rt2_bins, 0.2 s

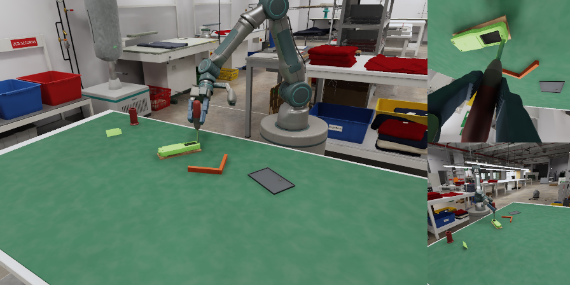R 484 -258 143, 69 22 -69, -33 94 -4, 32. Base. Camera 1449 383 588, -78 -47 -43, -50 86 -2

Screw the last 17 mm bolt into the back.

0 129 128 128 128 128 128 198 128 128 128
